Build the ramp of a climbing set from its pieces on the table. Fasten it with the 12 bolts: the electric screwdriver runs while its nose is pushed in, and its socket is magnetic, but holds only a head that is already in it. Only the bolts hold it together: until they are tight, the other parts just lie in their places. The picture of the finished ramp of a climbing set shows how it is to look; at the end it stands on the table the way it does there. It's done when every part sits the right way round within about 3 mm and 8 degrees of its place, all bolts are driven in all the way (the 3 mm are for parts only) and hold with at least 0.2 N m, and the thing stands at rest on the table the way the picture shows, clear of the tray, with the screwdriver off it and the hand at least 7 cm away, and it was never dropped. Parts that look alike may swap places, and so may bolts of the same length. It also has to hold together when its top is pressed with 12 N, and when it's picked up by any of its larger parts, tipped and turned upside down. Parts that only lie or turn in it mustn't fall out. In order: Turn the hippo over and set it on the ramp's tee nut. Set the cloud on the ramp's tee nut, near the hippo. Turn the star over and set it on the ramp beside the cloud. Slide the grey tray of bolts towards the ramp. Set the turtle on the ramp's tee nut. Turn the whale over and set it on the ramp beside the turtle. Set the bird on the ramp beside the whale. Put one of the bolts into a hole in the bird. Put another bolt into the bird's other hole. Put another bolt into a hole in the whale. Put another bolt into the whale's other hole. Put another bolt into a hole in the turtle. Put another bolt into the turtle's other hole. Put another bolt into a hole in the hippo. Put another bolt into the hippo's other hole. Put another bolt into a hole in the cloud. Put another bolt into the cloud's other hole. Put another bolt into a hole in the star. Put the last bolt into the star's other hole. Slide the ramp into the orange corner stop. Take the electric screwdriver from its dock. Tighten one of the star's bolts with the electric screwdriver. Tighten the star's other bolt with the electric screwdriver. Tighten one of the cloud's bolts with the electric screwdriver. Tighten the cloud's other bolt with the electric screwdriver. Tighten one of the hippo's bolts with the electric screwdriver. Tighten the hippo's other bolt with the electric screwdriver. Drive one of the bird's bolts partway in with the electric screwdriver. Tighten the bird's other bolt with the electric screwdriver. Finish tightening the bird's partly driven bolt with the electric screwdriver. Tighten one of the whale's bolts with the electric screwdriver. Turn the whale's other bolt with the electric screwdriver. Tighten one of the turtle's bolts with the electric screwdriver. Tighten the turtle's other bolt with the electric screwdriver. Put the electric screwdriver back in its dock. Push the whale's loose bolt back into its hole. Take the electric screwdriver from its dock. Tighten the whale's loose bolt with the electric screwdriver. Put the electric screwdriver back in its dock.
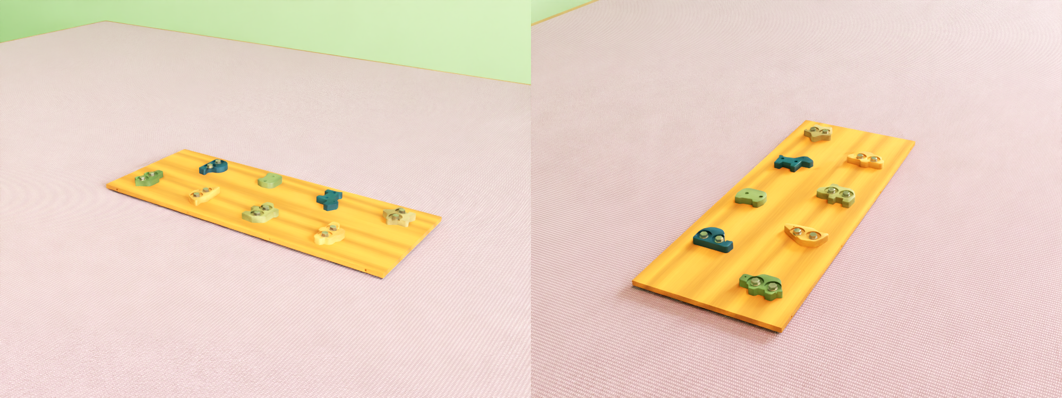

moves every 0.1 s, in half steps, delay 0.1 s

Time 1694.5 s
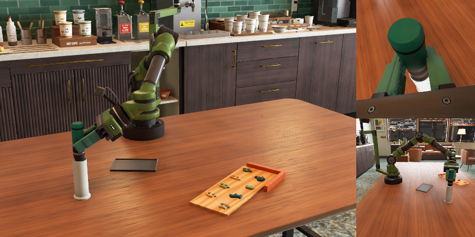C518 R429614541417553481478500598032e489551622

R498452499
R499436497
R499426497
R500422500
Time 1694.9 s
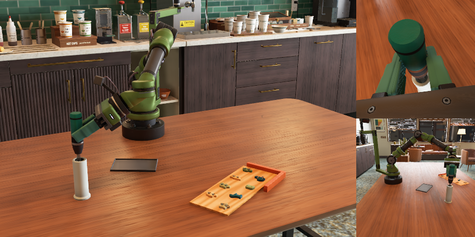C518 R429602541417553481478500598032e487546625

R504424502
R506432501
R507444499499498502500
R520458501501494503500
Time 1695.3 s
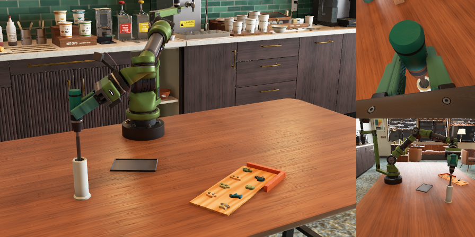C518 R429588541417553481478500598032e486543628

R538472505502492501500
R559486512502488501500
R575496515502484501500
R591504519502482501500
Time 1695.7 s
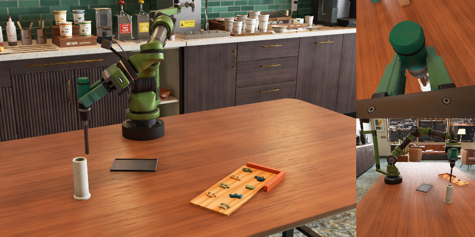C518 R439582543419553475470499595032e489539635

R601508521502480501500
R606510524501478503500
R607508522501478503500
R606510519502480501500
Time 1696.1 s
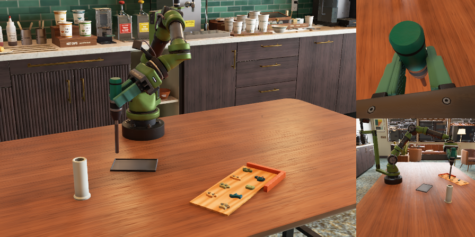C518 R462584547423552463455497589032e495535645

R606510515502480501500
R605512514502480501500
R604516516502480501500
R603518518500480500500
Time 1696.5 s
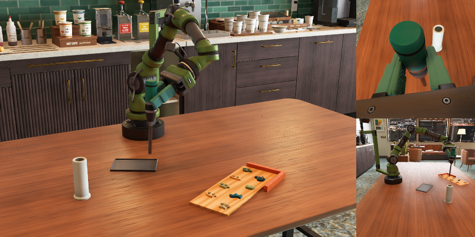C518 R482586550428552453444496582032e499536648

R604516520500480500500
R604514520500480500500
R603514518500480500500
R602516515498480499500
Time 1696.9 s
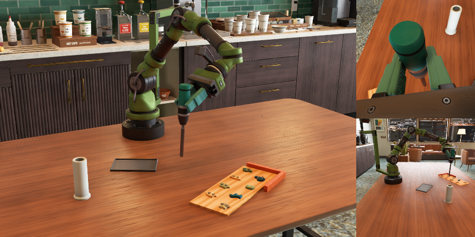C518 R508590555437552442430496572032e506539653

R604518516498482499500
R606520517498482499500
R606522519501480498500
R605522519501480498500
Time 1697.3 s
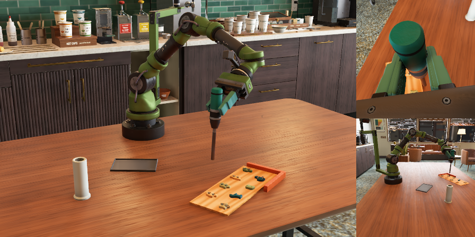C518 R531595559447552433421497561032e514544654

R605520519499482497500
R596520519499484497500
R586522516499486497500
R566524511499488497500
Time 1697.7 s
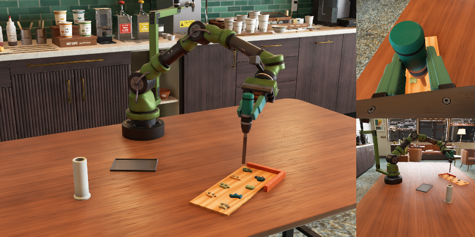C518 R551599562456553428414498551032e520551654

R549526509498490499500
R529522505
R512518504
R504512502
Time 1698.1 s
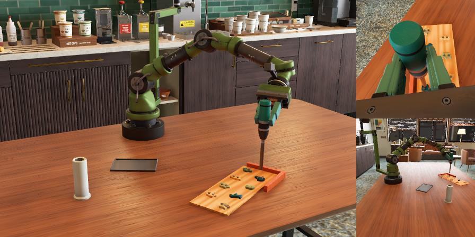C518 R562604564461553425411499545032e525557654

R502508501
R500504500
hold
hold
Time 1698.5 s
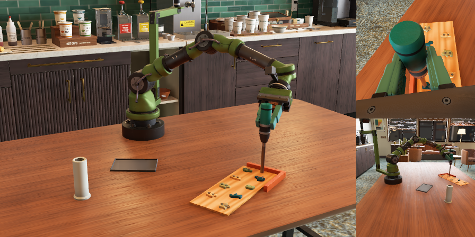C518 R563607564461553425411499545032e525558654

hold
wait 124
R500500500501500498500
R503504499
R503506499
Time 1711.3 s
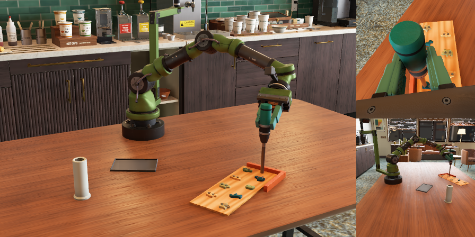C518 R563607564461554425411500546032e525558654

R502508501501500498500
R502506501
R500506500
R500506500
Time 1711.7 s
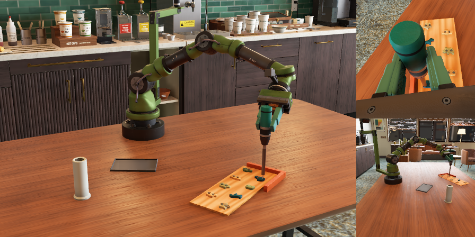C518 R563609564462554425411500546032e525558654

R500506500
R500504500
R500504500
R500504500
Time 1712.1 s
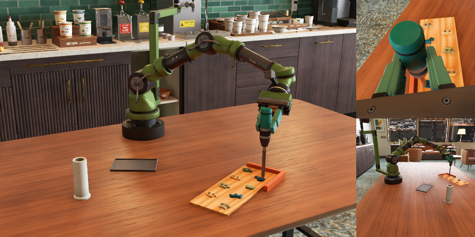C518 R563610564462554425411500546032e525559653

hold
R499506502
hold
R500504500
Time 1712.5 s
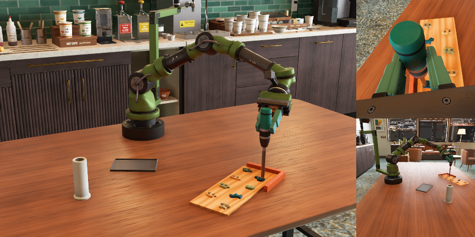C518 R563610564462554425411500545032e526559653

hold
hold
hold
hold
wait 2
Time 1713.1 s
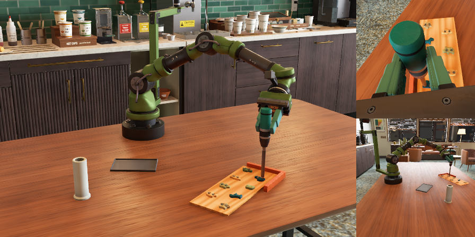C518 R563610564462554425411500546032e526559653

hold
hold
Re504502509
hold
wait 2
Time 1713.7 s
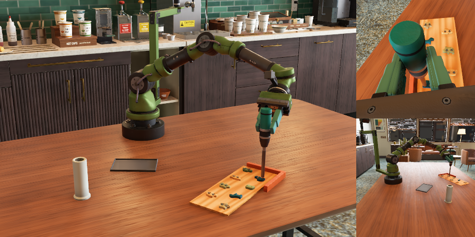C518 R563610564462554425411500545032e526559654

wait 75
R498502499
hold
hold
hold
R499504497
hold
hold
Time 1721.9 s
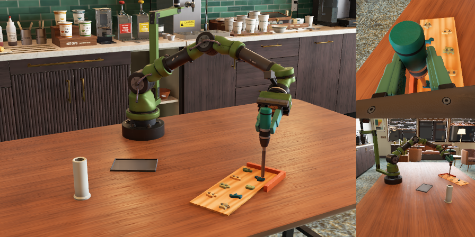C518 R563610564462554425411500545032e526559654

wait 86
R498502499
R498500499
R500500500
R499498502
hold
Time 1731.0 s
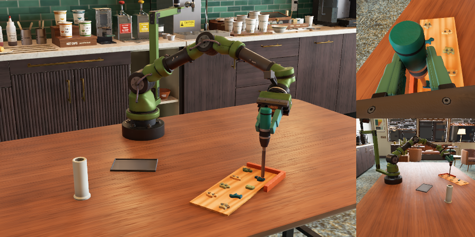C518 R563610564462554425411500546032e526559654

hold
hold
hold
hold
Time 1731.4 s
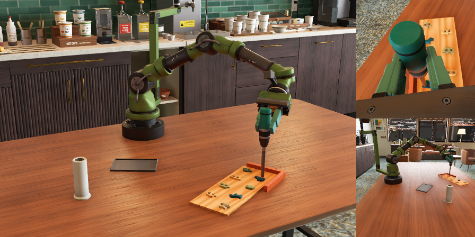C518 R563610564462554425411500546032e526559654

R500500500
hold
R500502500
hold
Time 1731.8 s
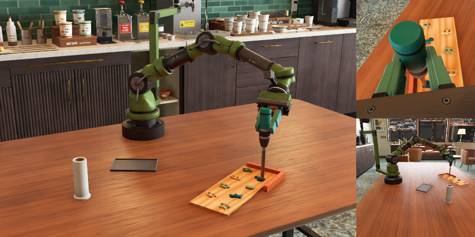C518 R563610564462554425411500546032e526559654

hold
hold
hold
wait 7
Re504502509
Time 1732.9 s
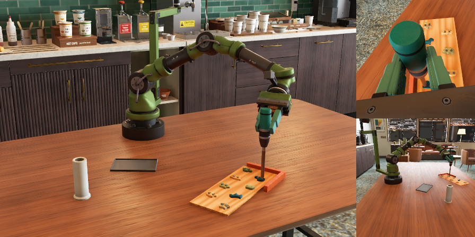C518 R563610564462554425411500546032e526559655

hold
hold
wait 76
R502502501
R501502503
